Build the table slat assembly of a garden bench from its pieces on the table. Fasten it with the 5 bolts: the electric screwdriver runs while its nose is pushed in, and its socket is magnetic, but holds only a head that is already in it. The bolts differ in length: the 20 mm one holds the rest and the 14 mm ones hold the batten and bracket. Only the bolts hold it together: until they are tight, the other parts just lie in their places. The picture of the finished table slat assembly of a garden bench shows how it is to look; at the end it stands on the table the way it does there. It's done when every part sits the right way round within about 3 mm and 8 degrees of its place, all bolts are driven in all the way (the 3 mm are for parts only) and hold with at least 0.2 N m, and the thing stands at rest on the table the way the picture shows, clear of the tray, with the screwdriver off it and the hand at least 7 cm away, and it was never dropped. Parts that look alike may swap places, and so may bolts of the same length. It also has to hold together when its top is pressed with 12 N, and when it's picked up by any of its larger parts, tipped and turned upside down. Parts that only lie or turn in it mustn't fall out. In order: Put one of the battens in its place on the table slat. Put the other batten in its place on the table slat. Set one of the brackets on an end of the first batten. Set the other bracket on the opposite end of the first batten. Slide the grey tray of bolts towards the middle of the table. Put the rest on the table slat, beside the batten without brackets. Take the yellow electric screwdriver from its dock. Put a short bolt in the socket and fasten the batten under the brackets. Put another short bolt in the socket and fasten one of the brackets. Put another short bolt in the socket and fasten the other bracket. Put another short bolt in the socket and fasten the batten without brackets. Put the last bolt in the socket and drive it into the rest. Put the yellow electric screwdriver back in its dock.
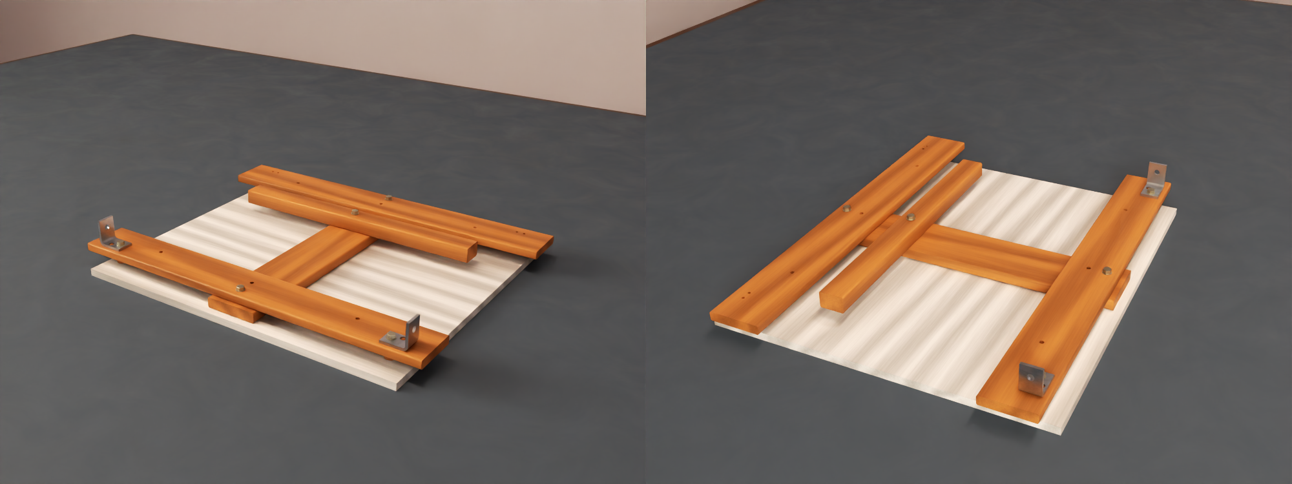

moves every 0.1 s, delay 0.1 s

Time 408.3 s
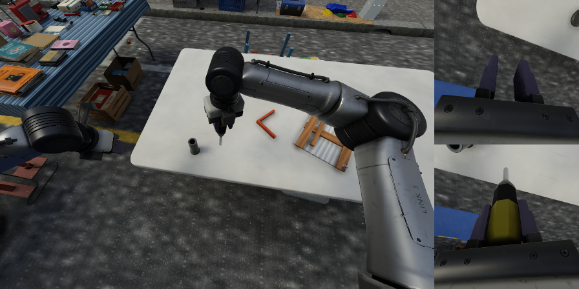C562 R511595315500600500595500532032e591563292 L419607301500597526600500501026e356565238 E500562

R548497488500495500500
R549497488500495500500
R549497488499494500500
R549496488499494500500
R549496488500495499500
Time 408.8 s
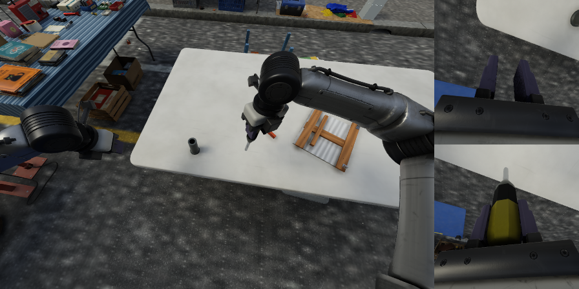C562 R536593308499600500591501541032e614564280 L419607301500597526600500501026e356565238 E500562

R549497488500495499500
R547497488500495500500e537499467
R541497489500495500500
R532497492500496500500
R522498494
